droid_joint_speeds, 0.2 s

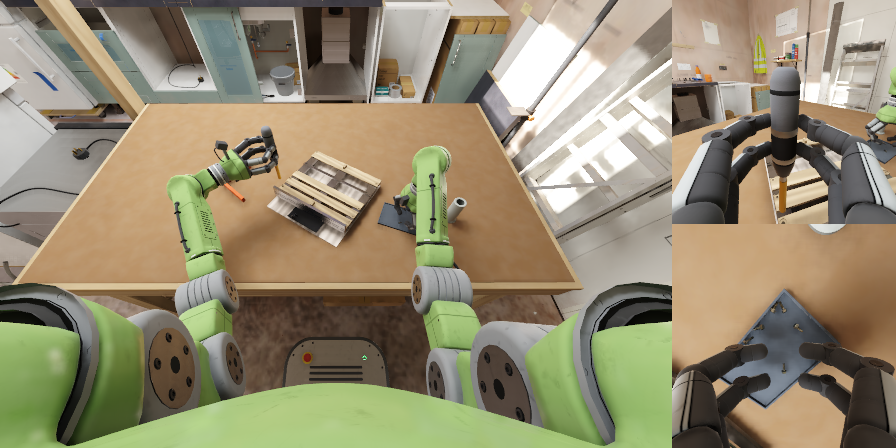R joints 5 -2 59 52 52 -139 -155, 540 -244 786, 1 -2 -100, -92 -38 0, 30, tips 18 -23 131, 18 23 131, -18 23 131, -18 -23 131. L joints 25 3 48 49 113 -89 36, 669 202 968, 64 -76 0, -76 -64 -1, 23, tips 18 20 145, 18 -19 145, -18 -19 146, -18 20 146. Torso joints 613. Base. Head 0 58. Camera 103 1 1446, 53 0 -85, 0 -100 0

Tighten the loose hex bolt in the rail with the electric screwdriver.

[0.00, 0.00, 0.00, 0.00, 0.00, 0.00, 0.00, 0.81, 0.000, 0.030, 0.000, 0.000, -0.021, 0.000, 0.000, -0.017, 0.001, 0.000, 0.025, -0.005, 0.00, 0.00, 0.00, 0.00, 0.00, 0.00, 0.00, 0.94, 0.000, 0.000, 0.000, 0.000, 0.000, 0.000, 0.000, 0.000, 0.000, 0.000, 0.000, 0.000, 0.000, 0.000, 0.000, 0.00, 0.00, 0.00]
